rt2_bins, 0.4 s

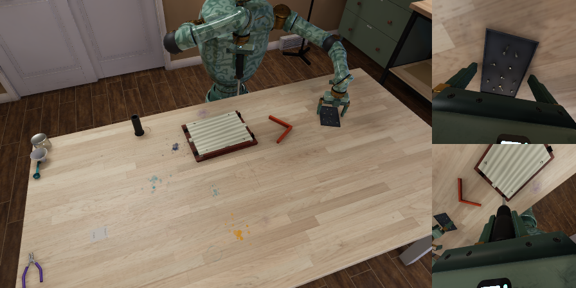R 469 -134 325, 0 0 -100, -50 -86 0, 33. L 599 333 24, 0 0 -100, 48 88 0, 110. Base. Camera 1466 -570 1030, -64 20 -74, 32 95 -1

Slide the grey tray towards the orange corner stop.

0 128 128 128 128 128 128 255 128 128 121 128 128 128 0 128 128 128
